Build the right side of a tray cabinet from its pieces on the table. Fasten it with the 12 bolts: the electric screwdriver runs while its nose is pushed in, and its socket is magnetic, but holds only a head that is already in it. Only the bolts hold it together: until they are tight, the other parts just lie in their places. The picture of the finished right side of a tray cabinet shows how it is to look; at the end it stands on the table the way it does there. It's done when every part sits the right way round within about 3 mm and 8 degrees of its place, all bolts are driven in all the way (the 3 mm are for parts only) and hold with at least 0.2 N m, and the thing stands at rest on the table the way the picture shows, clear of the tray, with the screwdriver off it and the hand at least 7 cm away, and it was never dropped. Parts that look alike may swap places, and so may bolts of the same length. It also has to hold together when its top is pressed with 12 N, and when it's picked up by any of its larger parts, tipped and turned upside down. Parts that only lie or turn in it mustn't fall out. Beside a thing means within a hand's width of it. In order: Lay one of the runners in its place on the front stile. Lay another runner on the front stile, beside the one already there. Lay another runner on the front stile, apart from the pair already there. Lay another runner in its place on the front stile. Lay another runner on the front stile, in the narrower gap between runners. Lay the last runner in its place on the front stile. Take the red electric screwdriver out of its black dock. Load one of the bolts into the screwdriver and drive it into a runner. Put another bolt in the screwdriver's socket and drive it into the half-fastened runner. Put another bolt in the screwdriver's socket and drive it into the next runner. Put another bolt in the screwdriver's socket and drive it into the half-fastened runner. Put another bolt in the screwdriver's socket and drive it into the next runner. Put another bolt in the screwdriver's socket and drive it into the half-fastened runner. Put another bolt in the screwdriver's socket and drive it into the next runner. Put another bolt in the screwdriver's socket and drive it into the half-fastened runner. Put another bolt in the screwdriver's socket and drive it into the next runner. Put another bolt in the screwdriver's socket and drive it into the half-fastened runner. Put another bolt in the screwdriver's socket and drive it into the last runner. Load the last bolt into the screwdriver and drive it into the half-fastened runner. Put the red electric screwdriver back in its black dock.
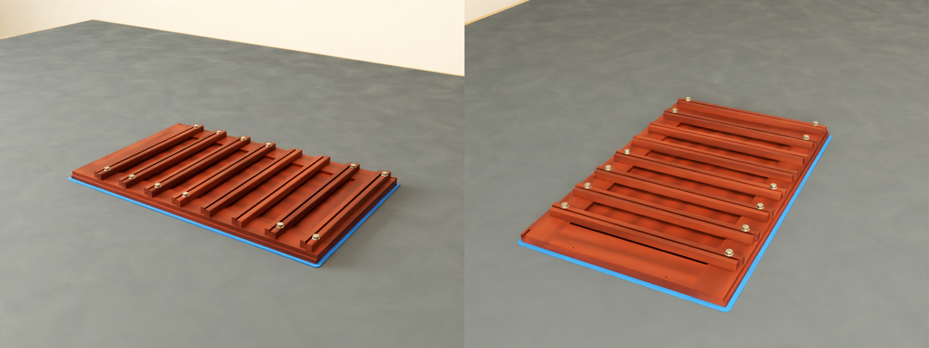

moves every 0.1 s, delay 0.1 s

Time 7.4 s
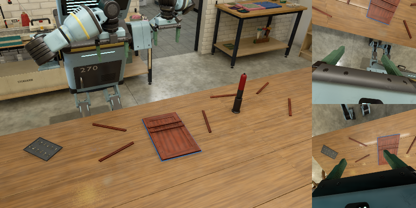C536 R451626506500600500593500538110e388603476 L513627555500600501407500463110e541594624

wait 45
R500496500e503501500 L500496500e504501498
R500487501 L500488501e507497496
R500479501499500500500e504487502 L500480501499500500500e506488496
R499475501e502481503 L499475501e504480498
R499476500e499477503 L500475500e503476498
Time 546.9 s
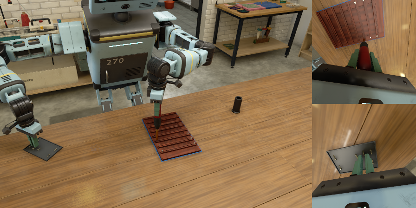C536 R360713458501600500411501545009e318624514 L501672466499600501485500401030e555626521

hold
hold
hold
L500505500
hold
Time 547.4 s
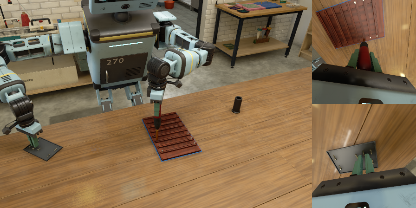C536 R360713458501600500411501545009e318624514 L501672466499600500485500401030e555626521

hold
hold
hold
hold
L500505500
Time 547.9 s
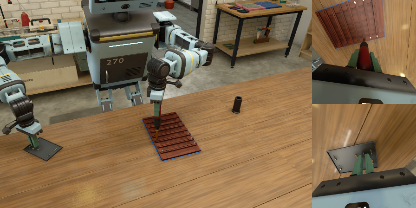C536 R360713458501600500411501545009e318624514 L501672466499600500485500401030e555626521

hold
hold
R500500500500501500500
R501501500500505500500
R501502500500507500500
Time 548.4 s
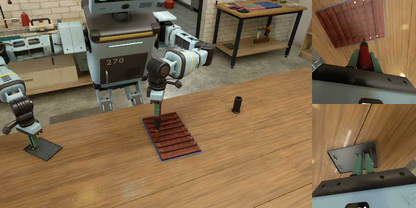C536 R360712458501600500412501547009e318624514 L501673466499600500485500401030e555626521

R501503500 L500505499
R500504499
R500506499
R500506500 L500504500
R500506500
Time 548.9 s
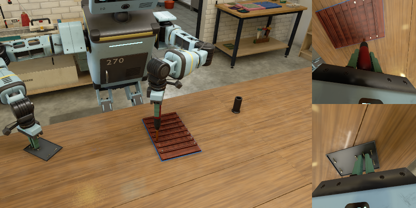C536 R360715458501600500414501551009e318625514 L501673466499600501485501401030e555626521

R500505499 L500505500
L500505500500500500500
R500502500500500500491
hold
R501502499
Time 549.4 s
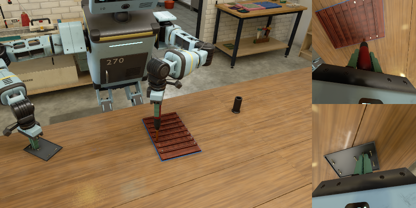C536 R360716458501600500414501552002e319626513 L501673466499600500485500401030e555626521

L500505499
hold
hold
hold
L500505500
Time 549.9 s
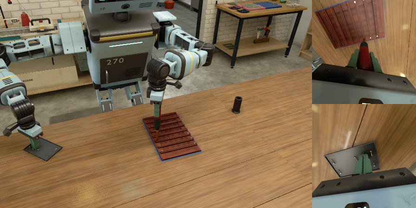C536 R360716458501600500414501552002e319626513 L501673466499600501485501401030e554626521

hold
hold
hold
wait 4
R501499500
R501495500
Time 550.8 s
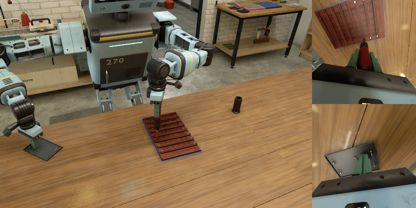C536 R360716458501600500414501552002e319626513 L501673466499600500485500401030e555626521

R501489500
R503485500500498499500
R511484502500494499500
R520486505500490498500
R532491509500485497500
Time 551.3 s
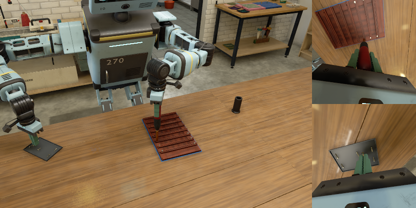C536 R363710459502600500412502548002e318623514 L501673466499600501485500401030e555626521

R542496512501479497500
R549499512501476496500
R553501512500475495500
R553502513499474495500
R552501514499474495500
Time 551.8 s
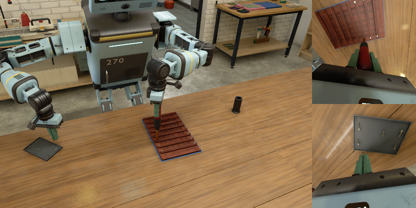C536 R386707464508600502401508510002e322635509 L501673466499600501485500401030e555626521

R552501515498475495500
R553501515498475495500e527533480
R553500514498474495500
R553500514497474494500
R553500514497475494500
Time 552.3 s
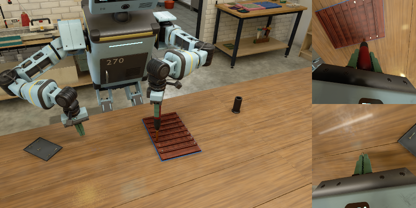C536 R415707472516599504409516461002e335655499 L501673466499600501485500401030e555626521

R553500514497475494500
R552500514496475494500
R552500515495475494500
R552500515495475494500
R552500514495475493500
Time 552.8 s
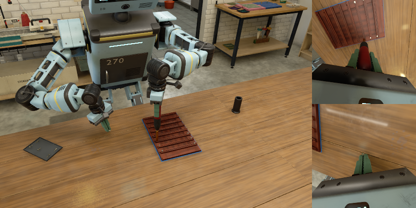C536 R445707480524597507441520422002e357669489 L501673466499600501485500401030e555626521

R553500513494475493500
R553500513494476493500
R553500513493476493500
R553500514493476493500
R551501514493477493500
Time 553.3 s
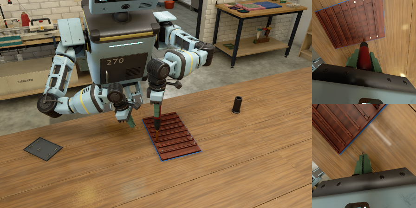C536 R474707487532594509486514402002e382674483 L501673466499600501485500401030e555626521

R548501514493478494500
R540503511494482495500
R530507508496487495500
R518510504498492497500
R508510502499496499500
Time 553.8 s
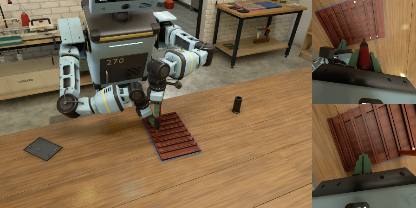C536 R498709493537592511524502403002e402674482 L501673466499600501485500401030e555626521

R502508500
R500506499
R499506499500500500500
hold
hold
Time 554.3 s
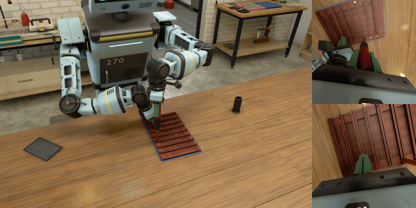C536 R500711494539592512529500404002e404675483 L501673466499600500485500401030e555626521

hold
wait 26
L501503499
L500493500
R499505499 L499484500
R500501499 L499486500
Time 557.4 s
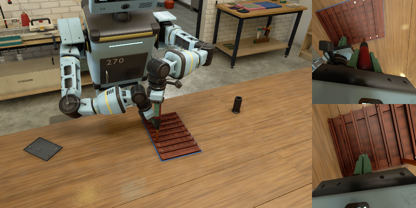C536 R500711494539591512529500404002e403675483 L501672466499600500485500401030e555626521

R500497499 L500493500
R499492500 L500497499
R497489500 L500497500
R491490498 L500496501
R484490496 L500496501499500501500
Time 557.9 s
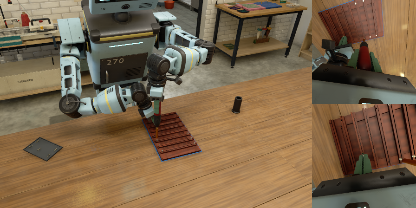C536 R500709494538592511528500404002e404674482 L500668466499600501484501401030e554624521

R475490494 L498496504499500503500
R467492493 L497498509498501506500
R460495492 L497500515497502509500
R456496491 L496501519497502512500
R454496491 L495503523496502514500
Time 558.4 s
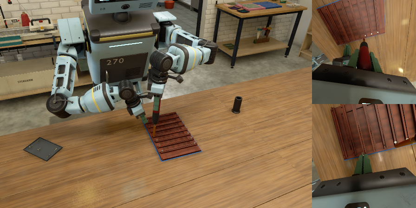C536 R485704490538592511528500404002e389672480 L499667470490599497483496402030e560626524

R455497490 L494504524495502515500
R461498491 L494504525495503515500
R469498493 L494504525495503515500
R478498495 L494503525495502515500
R486499497 L494503524495502515500
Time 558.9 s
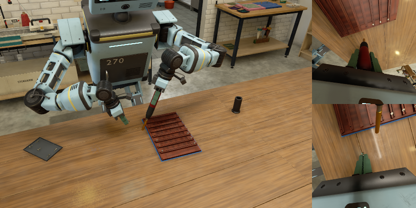C536 R462702486538592511528500404002e366667483 L496669483463592490482482403030e574636538

R493500499 L492501520496502514500
L491499516496502511500
L490497510497501508500
L489496506498501505500
L491496502499501503500
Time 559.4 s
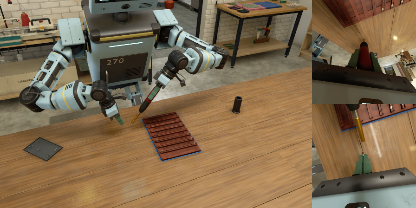C536 R458702485538592512528500404002e362666484 L492670493442580484485470406030e581645550

L494497499
L497498498
L499499499
hold
R500500500
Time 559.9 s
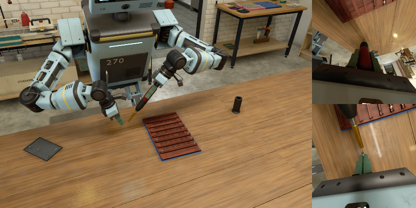C536 R458702485538592512528500404002e362666484 L489669493440579484484469406030e580645549

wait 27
R501501500
R505505501
R508507503
R508506503
R507501502
R505498501
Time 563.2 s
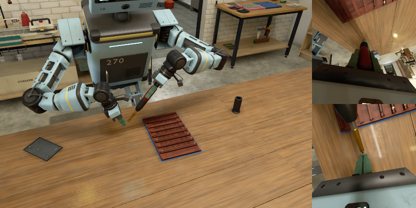C536 R461704486538592512528500404002e364668484 L489669493440579484485469406030e580645549

R504497501
R501496500
R499495500500500498500
R500496500502500492500
R501498501504500486500
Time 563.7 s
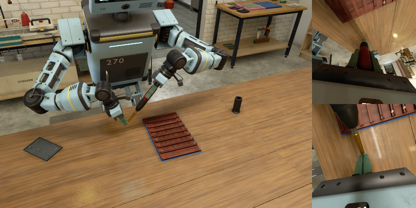C536 R462703486539592511528500404002e366667483 L489668493440579484485469406030e580645549

R501499501505500484500
R502500501505500483500e476501515
R503501501505500483500
R504500501505500485500 L499501500498502499500
R503500501503500491500 L499501500489514497500
